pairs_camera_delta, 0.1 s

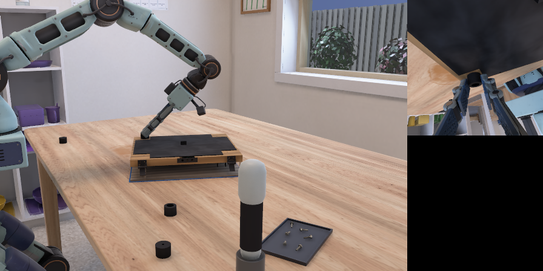R -179 -19 1295, -70 70 16, 0 23 -97, 26. Base. Camera 375, -1 -97 -24

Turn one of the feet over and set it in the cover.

position x=+0 y=+2 z=+0 grip=-26
